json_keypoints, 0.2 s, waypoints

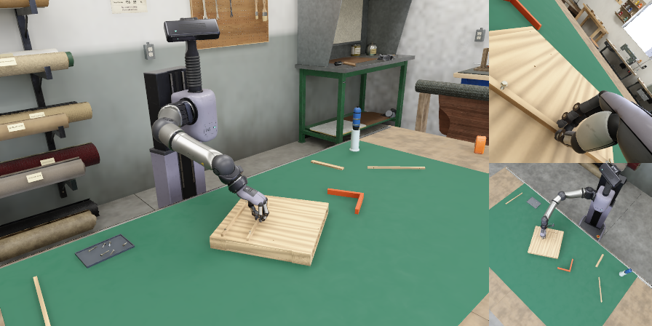R 636 -370 52, 3 9 -100, 99 14 5, 1, tips 13 30 104, 20 42 105, 6 45 105, -8 34 53. Base. Camera 1247 -1236 654, -56 74 -37, 81 59 -4
{"arm": {"points": [631.7, -380.3, 171.4, 625.6, -371.1, 51.4, 646.2, -368.3, 52.4], "thumb": [12.6, 30.4, 104.4], "index": [20.0, 42.3, 105.0], "middle": [5.7, 45.4, 105.0], "ring": [-8.3, 34.5, 53.0]}, "base": [0.0, 0.0, 0.000]}

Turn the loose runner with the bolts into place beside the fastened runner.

{"arm": {"points": [631.2, -381.2, 170.5, 625.1, -372.3, 50.5, 645.7, -369.1, 51.5], "thumb": [13.7, 32.9, 103.3], "index": [19.2, 40.5, 105.0], "middle": [5.5, 44.3, 105.2], "ring": [-8.3, 34.5, 53.1]}, "base": [0.0, 0.3, 0.000]}
